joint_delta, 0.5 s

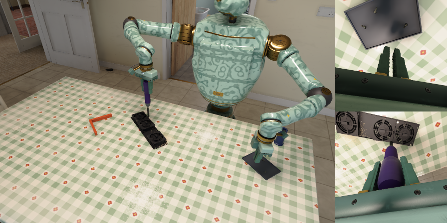R joints 125 70 -121 123 123 -96 92, 402 -325 214, 0 0 -100, -22 -98 0, 37. L joints 65 47 -69 92 103 -105 6, 502 275 68, -3 -3 -100, 93 38 -4, 8. Torso joints 305. Base. Camera 1306 205 821, -74 -34 -58, -42 91 1

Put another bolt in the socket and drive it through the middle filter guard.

R502499500500501498502490 L462524527484456525200501 B500500500
